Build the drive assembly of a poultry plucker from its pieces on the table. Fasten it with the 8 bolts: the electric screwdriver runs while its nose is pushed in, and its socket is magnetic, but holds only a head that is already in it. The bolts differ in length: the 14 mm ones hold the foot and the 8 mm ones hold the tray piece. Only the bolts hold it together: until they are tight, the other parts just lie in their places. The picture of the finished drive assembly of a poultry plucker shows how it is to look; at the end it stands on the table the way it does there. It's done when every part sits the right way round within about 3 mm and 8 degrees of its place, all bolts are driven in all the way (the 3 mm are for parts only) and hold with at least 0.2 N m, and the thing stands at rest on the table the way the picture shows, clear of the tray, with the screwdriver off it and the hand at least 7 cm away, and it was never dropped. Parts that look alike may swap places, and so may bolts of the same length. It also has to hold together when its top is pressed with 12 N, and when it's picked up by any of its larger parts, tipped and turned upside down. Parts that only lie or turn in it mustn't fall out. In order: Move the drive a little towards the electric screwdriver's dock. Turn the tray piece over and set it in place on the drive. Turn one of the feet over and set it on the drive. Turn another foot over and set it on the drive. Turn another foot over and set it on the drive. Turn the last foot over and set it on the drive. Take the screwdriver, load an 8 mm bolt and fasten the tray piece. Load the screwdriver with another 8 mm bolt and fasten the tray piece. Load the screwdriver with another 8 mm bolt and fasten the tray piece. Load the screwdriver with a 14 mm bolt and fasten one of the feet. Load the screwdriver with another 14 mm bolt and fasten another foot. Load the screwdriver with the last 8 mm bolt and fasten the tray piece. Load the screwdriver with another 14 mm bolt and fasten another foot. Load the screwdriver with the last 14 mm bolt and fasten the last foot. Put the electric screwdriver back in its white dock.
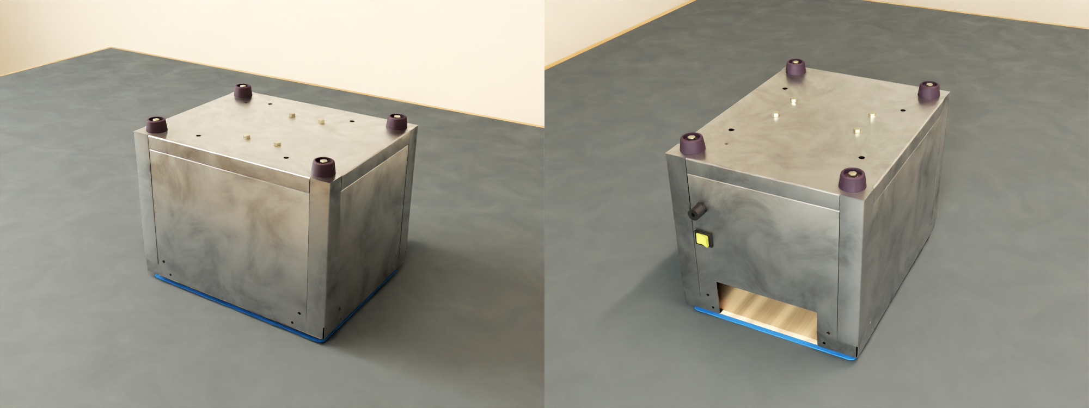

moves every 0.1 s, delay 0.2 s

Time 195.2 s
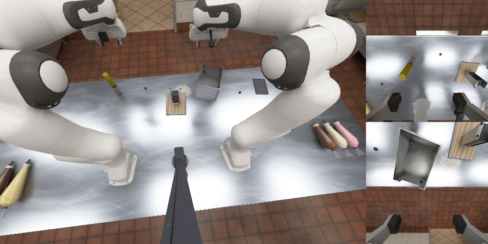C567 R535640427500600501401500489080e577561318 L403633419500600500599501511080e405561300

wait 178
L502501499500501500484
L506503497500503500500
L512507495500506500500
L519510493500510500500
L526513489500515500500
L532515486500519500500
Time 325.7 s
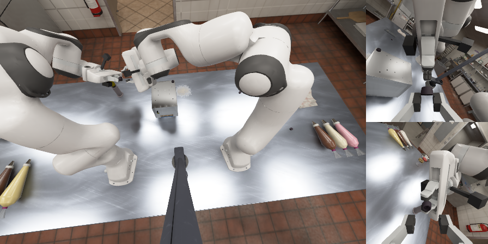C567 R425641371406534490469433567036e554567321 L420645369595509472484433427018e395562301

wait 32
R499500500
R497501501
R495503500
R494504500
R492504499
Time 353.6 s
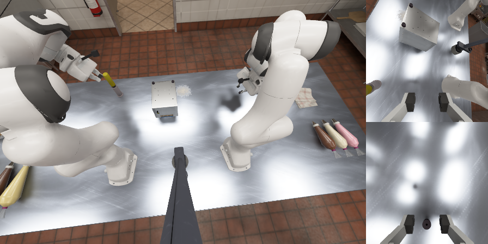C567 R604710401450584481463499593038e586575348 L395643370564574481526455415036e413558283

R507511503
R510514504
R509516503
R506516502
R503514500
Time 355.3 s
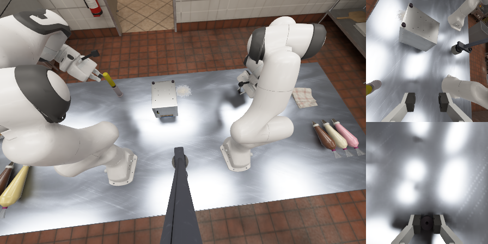C567 R609720402450584480463500593018e587583357 L395643370564574481526455415036e413558283

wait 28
L501500500
R501498500 L504499501500499499500
R500494500 L508498502499497499500
R499489500501499501500 L516497503497494499500
R496484499502498501500 L524495505495492498500
R491478498504494503500 L532492508494489497500
R483473498507490506500 L538491510493486496500
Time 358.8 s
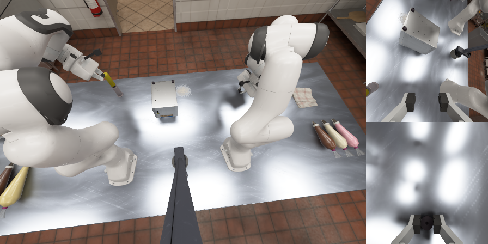C567 R609717402449584481462498593018e587582355 L400642371567573483531452418036e414558282

R475471498510485509500 L543491510492485495500
R468472498513482511500 L545491510491485494500
R463472498516479513500 L547490510490485494500e514503491
R461471497518478514500 L549489511490485493500
R460471496519478514500 L547490512490486493500
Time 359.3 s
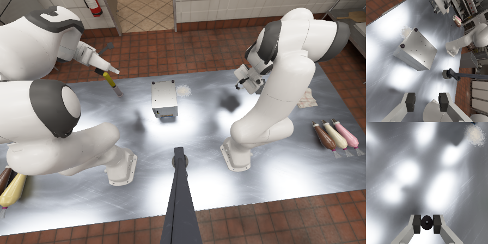C567 R597703401442580482443476578018e588572344 L421637376576565490545437437036e419559277

R459471495520479514500 L545491512490486493500
R459471494520479514500 L545492511489486492500
R461470495521480514500 L546491511489487492500e508502495
R461470496522481514500 L546491511489487492500
R460471496523481514500 L547491511489488491500
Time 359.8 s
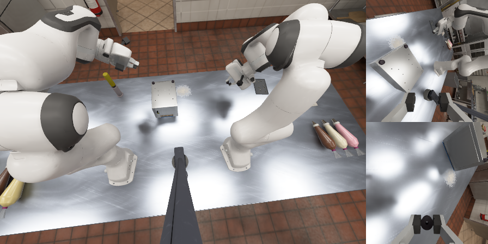C567 R573686398429568484431434529018e587564327 L448632382585552499549419467036e425560274

R460472496523482513500 L547492511488488491500
R462474496523483513500 L547492511488489491500
R462474496524484513500 L545492509490491492500e503501502
R462474496525484513500 L541494508492492493500
R462473496526485513500 L536497506494494495500
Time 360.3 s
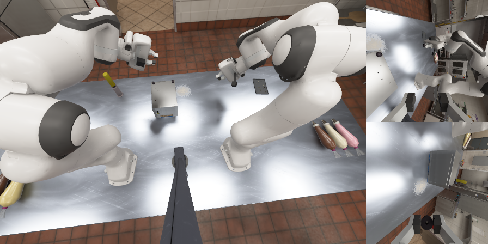C567 R552671396418556486448418475018e586560317 L473628388592540506540408495036e425560274

R463473495526486513500 L530501505496496496500
R462473495526487513500 L523503504498498498500
R460473496527488512500 L517504502
R460473496527489512500 L511503501
R461472497527489513500 L507502500
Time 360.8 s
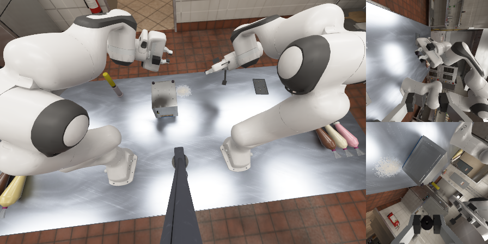C567 R534659394411544487476432431018e585559309 L487628390593535509535406505036e424560278

R462472496528490513500
R461471496528491512500
R462473496526493511500
R464476496523494510500 L500500500
R467479497518496508500
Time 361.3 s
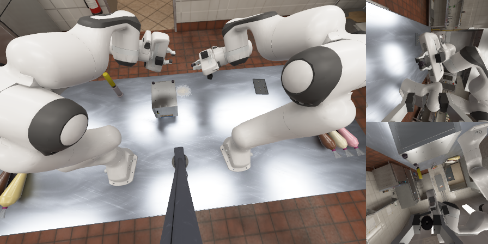C567 R513644392405530488504474403018e585558304 L489629390593535509535406504036e424560279

R469482497512497506500
R474488498507498503500
R481492499
R488495500
R493496500
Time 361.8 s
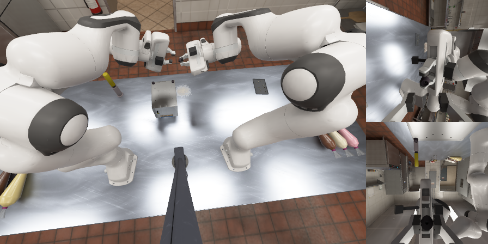C567 R496635390403523489512500401018e583558302 L489629390593535509535406504036e424560279

hold
hold
hold
hold
R500500500
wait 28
L501500500
L502501500
L503502500
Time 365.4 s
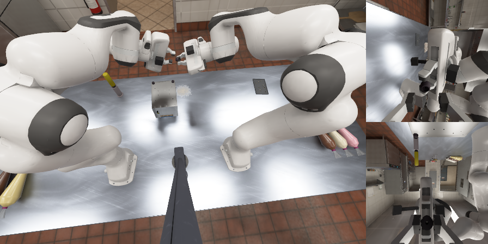C567 R494634390403523489511500401018e583558302 L489629390593535509535406504036e424560279

L505503500
L507504500
L508505499
L507504500
L506503501500499500477
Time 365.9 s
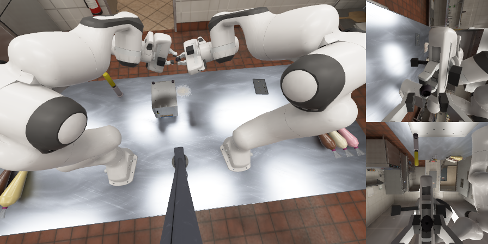C567 R494634390403523489511500401018e583558302 L492630390593535509535406504036e423560280

L504502501
L503501499
L501500499
hold
hold
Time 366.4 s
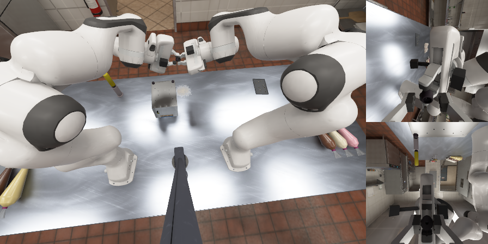C567 R494634390403523489511500401018e583558302 L494631390593535510535406504030e423560281

hold
hold
L500500500500500500493
L500500500500500500504
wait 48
R500500500500500501518
hold
hold
hold
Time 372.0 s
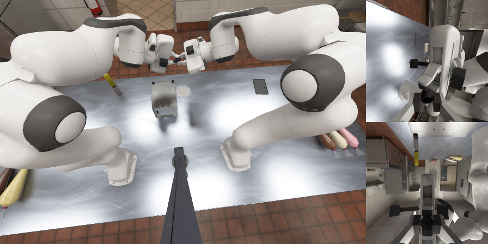C567 R494634390403522489512500401026e582558303 L494631390593535510535406504017e423560281

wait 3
R501500501
R503501501 L499499500
R507502502 L497499500
R513504502 L495499500
R520507503500501499500 L493501501502501502500
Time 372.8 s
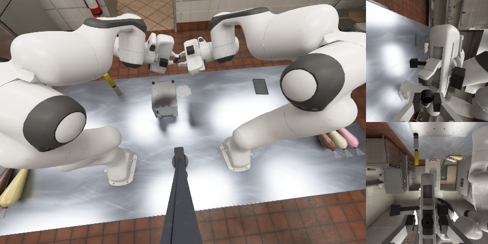C567 R495634390403522489511500401036e583558303 L494631390593535510535406504017e423560281

R527510504498501499500 L492505503504503505500
R534512506494502498500 L493512507507504509500
R540514508489504496505 L497520509511506513500
R543515509485506494500 L501528509514509518500
R546517509482507493500 L504532507516511521500
